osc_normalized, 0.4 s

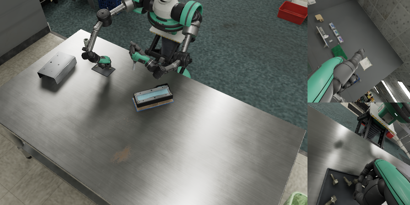R 528 -215 4, -7 2 -100, -93 35 7, 0, tips 18 40 105, 19 55 107, 7 44 68, -10 41 60, -22 40 54. L 572 99 399, -62 -68 39, -78 57 -24, 0, tips 67 -95 79, 22 -41 72, 5 -39 72, -11 -36 70, -28 -42 72. Base. Camera 1542 853 1349, -53 -35 -77, -54 84 -1

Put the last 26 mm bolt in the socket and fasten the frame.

[0.002, 0.083, 0.246, 0.000, -0.049, -0.347, 1.00, 0.004, 0.023, -0.012, 0.002, -0.021, -0.014, 0.000, 0.000, -0.007, 0.000, 0.006, -0.005, -0.001, 0.001, -0.007, 0.000, 0.000, 0.000, 0.000, 0.000, 0.000, 1.00, 0.000, 0.000, 0.000, 0.000, 0.000, 0.000, 0.000, 0.000, 0.000, 0.000, 0.000, 0.000, 0.000, 0.000, 0.000, 0.000, 0.000, 0.000]
